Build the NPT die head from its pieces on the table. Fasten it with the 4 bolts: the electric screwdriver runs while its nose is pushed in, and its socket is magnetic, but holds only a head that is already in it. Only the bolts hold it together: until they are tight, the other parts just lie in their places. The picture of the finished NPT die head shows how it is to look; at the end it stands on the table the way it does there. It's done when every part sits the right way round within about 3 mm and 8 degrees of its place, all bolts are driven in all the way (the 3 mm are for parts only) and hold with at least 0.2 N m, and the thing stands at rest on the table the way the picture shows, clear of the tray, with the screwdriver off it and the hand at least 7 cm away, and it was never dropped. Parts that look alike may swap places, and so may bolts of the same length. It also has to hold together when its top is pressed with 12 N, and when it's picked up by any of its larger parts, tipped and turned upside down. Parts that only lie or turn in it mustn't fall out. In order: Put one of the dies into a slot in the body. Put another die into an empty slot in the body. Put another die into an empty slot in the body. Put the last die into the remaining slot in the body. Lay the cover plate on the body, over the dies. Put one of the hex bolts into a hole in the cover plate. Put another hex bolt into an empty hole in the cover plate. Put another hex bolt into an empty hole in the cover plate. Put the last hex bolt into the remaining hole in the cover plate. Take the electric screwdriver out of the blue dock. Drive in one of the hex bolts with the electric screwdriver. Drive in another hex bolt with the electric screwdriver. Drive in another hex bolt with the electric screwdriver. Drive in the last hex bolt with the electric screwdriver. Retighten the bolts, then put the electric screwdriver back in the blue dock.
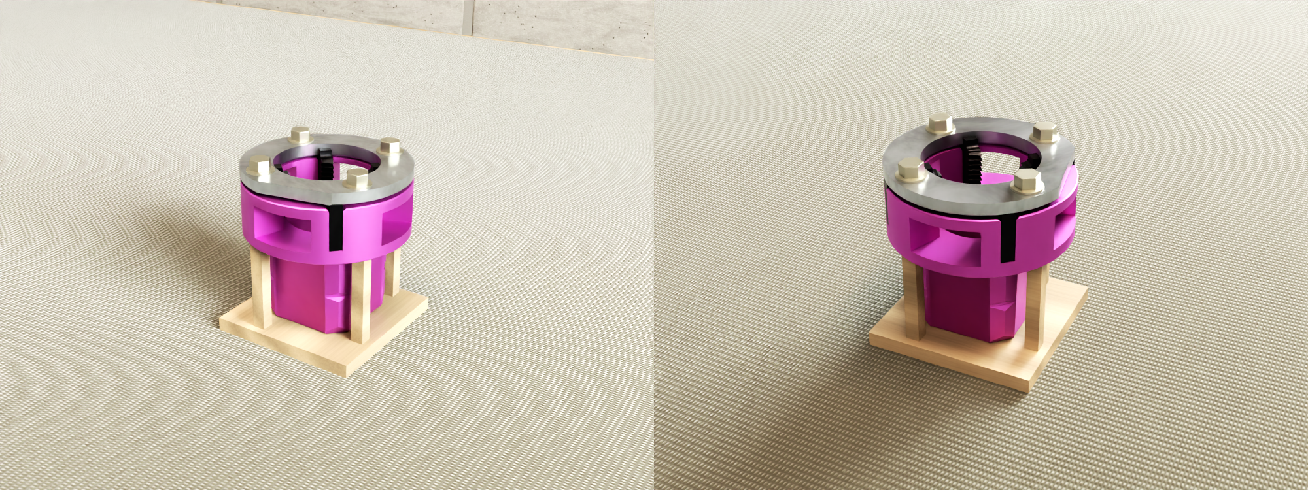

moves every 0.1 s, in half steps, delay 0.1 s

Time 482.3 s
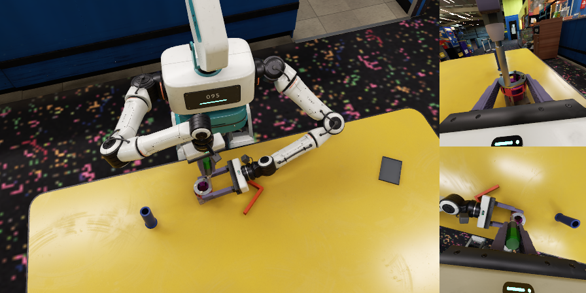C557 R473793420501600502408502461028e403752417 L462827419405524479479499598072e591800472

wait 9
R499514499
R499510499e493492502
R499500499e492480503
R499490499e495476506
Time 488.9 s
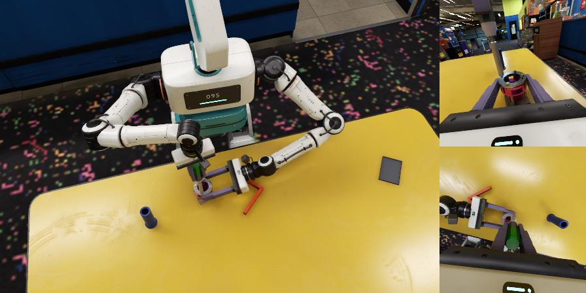C557 R465791413501600502408502461028e391737423 L462827419405524479479499598072e591800472

hold
hold
hold
R500508500
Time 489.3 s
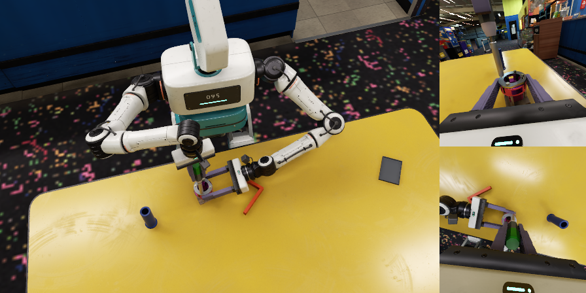C557 R465791413501600502408502461028e393744421 L462827419405524479479499598072e591800472

R499512499
R499516499
R499514499
R499514499
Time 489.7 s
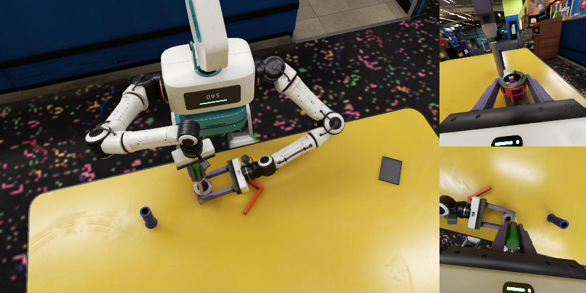C557 R465792413501600502408502461028e393744421 L462827419405524479479499598072e591800472

R500516500
R499518499
hold
hold
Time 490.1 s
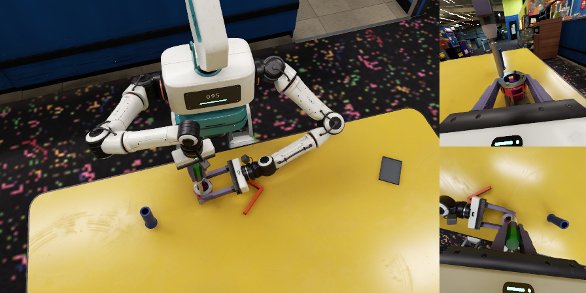C557 R465792413501600501408502461028e393744421 L462827419405524479479499598072e591800472

hold
R499518499
hold
R499518499
